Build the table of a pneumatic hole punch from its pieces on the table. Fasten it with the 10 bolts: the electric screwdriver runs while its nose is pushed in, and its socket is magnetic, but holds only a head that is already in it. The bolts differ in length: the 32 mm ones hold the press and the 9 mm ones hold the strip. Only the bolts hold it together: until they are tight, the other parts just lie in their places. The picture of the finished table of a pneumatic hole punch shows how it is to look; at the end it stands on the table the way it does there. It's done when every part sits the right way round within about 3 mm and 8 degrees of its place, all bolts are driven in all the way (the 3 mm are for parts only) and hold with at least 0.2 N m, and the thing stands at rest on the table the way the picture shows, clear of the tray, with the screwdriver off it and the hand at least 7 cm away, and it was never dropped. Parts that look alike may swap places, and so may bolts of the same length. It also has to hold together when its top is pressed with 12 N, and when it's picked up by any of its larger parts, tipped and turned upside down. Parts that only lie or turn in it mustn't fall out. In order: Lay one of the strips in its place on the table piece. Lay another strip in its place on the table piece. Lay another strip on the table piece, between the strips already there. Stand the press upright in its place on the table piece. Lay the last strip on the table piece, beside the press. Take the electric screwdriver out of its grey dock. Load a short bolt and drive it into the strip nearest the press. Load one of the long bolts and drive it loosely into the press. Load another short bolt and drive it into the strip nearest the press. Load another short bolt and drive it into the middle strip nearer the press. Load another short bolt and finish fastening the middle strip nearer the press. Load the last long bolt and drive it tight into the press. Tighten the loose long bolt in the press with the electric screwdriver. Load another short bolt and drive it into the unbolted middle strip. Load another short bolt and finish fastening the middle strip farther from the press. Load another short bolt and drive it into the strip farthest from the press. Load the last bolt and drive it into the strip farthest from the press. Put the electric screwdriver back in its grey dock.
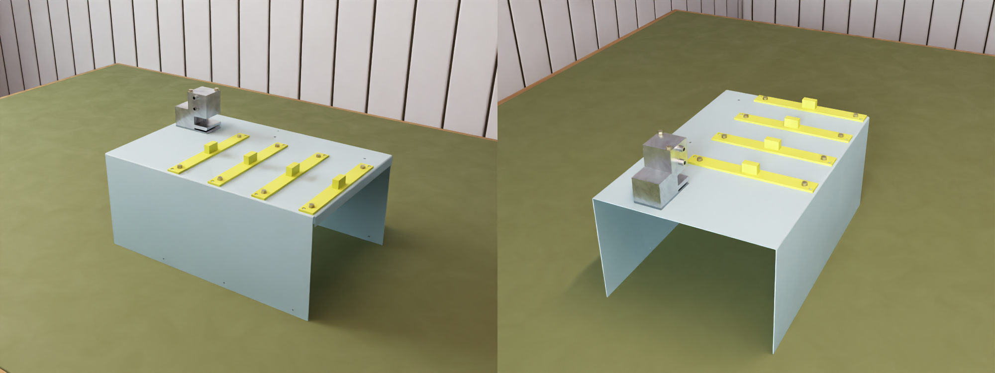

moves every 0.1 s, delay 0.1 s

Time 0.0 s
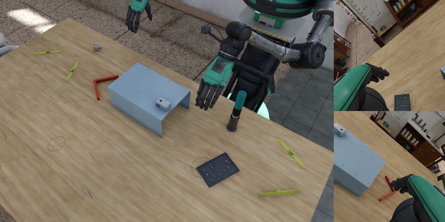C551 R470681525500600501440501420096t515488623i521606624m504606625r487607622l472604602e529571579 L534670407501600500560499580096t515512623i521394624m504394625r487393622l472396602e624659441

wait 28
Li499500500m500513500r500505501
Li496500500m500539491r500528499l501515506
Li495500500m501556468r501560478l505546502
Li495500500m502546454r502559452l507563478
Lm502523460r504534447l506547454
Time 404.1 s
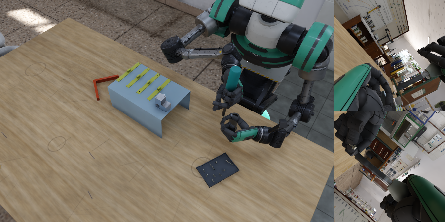C551 R540668390426506433567516428000t516548621i524547624m505538619r491539574l479537572e507695494 L550699403429479567569499572000t518460606i519448608m506456567r490459560l479460554e654745446

hold
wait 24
Lt500497498
hold
hold
hold
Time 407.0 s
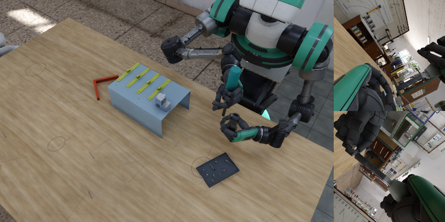C551 R539668390426507433567516428000t516548621i524547624m505538619r491539574l479537572e507695494 L550699403429479567569500572000t518460606i519448608m506456567r490459560l479460554e654745446

hold
hold
R501499502500505499500
R501500504500511499500
R501502506501516500500
R501503507501517500500
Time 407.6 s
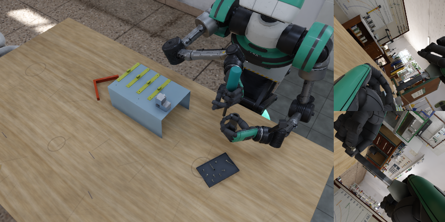C551 R539669391420507441560515421000t516548621i524547624m505538619r491539574l479537572e508695492 L550699403429479567569500572000t517460606i519448608m506456567r490459560l479460554e654745446

R501502506500512499500
R501501503500505499500
hold
R501501501i490476485
hold
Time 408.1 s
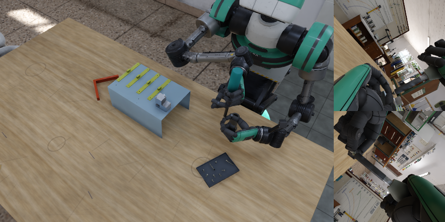C551 R539670393413507452548515414000t516548621i524546624m505538619r491539574l479537572e512694488 L550699403429479567569500572000t517460606i519448608m506456567r490459560l479460554e654745446

hold
R501500500501498499500
R502501499500496499500
R501500501500500499500
R499500503500507500500
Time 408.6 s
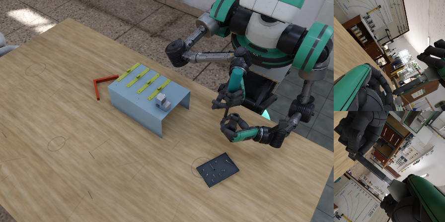C551 R540671393414507449551515415000t516548621i524547624m505538619r491539574l479537572e512695488 L550699403429479567569499572000t517460606i519448608m506456567r490459560l479460554e654745446

R500499502
R502500500501500499500
R501500500501497499500
hold
hold
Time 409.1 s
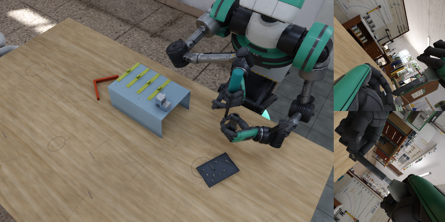C551 R540671393412507453548516414000t516548621i524547624m505538619r491539574l479537572e513695487 L550699403429479567569499572000t517460606i519448608m506456567r490459560l479460554e654745446

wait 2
Lt501498499
hold
L500499500
L500500500m500500501
L499500500
L499501500r500500501l500500501
L500502500
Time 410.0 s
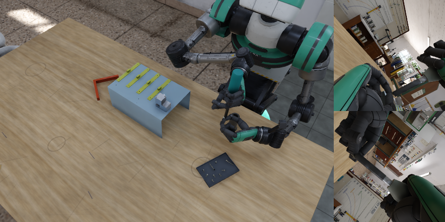C551 R540671393412507453548516414000t516548621i524547624m505538619r491539574l479537572e513695487 L550699403429479567569500573000t517460606i519448608m506457568r490459560l479460554e654745446

L501503500
L501504500m500500501
L500505500
L500506500
L500506500
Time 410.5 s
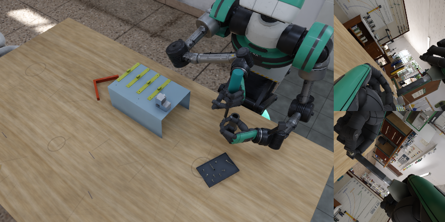C551 R540671393412507453548516414000t516548621i524547624m505538619r491539574l479537572e512695488 L550701402429479567569500573000t518460606i519448608m506457568r490459561l478460555e654745447

L500504501
hold
hold
L501499500
hold
hold
